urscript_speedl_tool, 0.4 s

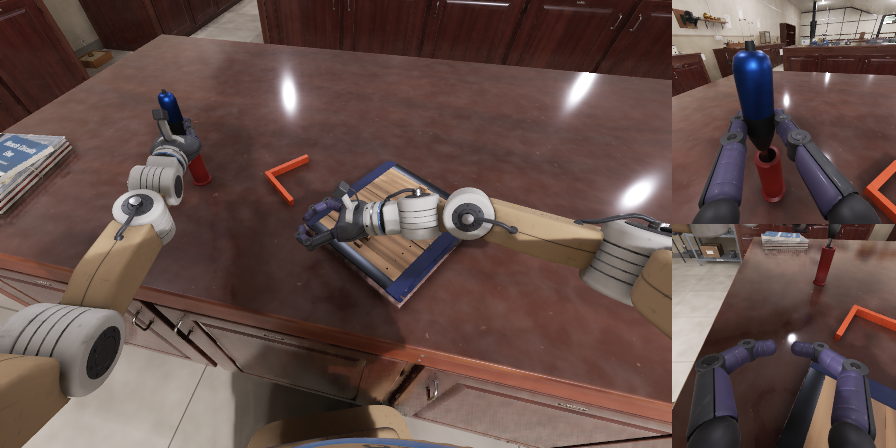R -70 458 381, -87 41 27, 30 0 95, 14, tips 0 -16 130, 0 15 131. L -333 376 608, -12 10 99, 99 0 12, 26, tips 0 -7 151, 0 -50 156. Base. Head -8 50. Camera 547, 0 77 64, 100 0 0

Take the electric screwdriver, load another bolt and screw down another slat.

speedl(in_tool([0.000, 0.000, 0.000, 0.00, 0.00, 0.00]), a=5) # right
rq_move(226) # right
set_thumb([0.000, 0.000, 0.000]) # right
set_index([0.000, 0.000, 0.000]) # right
speedl(in_tool([0.149, 0.000, -0.018, 0.00, 0.00, 0.00]), a=5) # left
rq_move(233) # left
set_thumb([0.000, -0.003, -0.009]) # left
set_index([0.000, 0.003, -0.003]) # left
set_base([0.000, 0.000, 0.000])
set_head([0.00, 0.00])
